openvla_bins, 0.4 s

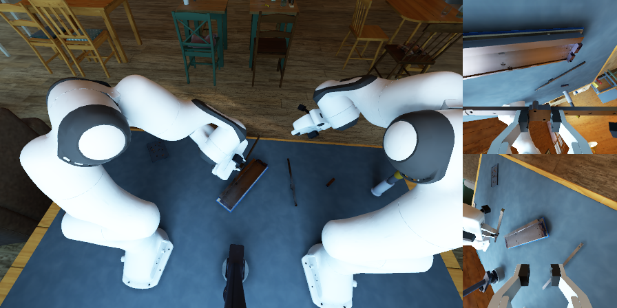R 300 -98 905, -66 39 64, 69 -1 72, 26. L 40 48 894, 62 52 59, 50 -84 21, 26. Camera 904, 0 -59 -81

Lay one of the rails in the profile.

166 129 145 121 180 90 82 136 159 137 135 80 165 0
